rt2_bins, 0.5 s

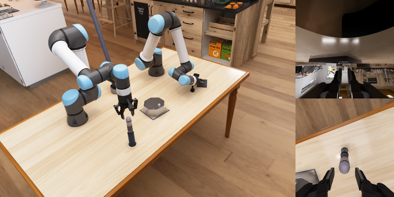R 534 -332 238, 0 0 -100, -34 -94 0, 50. L 482 489 39, -6 89 -45, -100 -7 -1, 14. Camera 1403 -985 1093, -59 56 -58, 72 69 -8

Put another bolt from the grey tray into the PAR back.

0 128 128 128 128 128 128 106 129 127 117 128 128 132 213
